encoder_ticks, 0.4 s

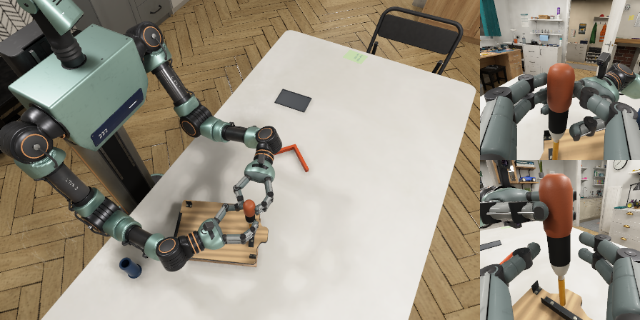R joints 16 3 94 80 -59 23, 625 -56 237, 54 84 -1, 84 -54 0, 49, tips 0 -34 145, 12 32 147, -12 32 147. L joints 31 -8 80 77 -75 22, 627 -43 286, 26 -97 0, -97 -26 1, 28, tips 0 23 145, 12 -21 146, -12 -22 146. Torso joints 671. Base. Camera 833 -365 1088, -32 46 -83, 86 51 -5
2234,2077,3112,2957,1373,2314,49,0,-34,145,12,32,147,-12,32,147,2400,1961,2958,2926,1196,2297,28,0,23,145,12,-21,146,-12,-22,146,671,0,0,2048

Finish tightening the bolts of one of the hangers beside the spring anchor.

2254,2089,3086,2985,1350,2302,55,0,-36,145,12,36,147,-12,35,147,2403,1957,2956,2922,1196,2299,13,0,-8,130,12,5,135,-12,5,134,671,0,0,2048
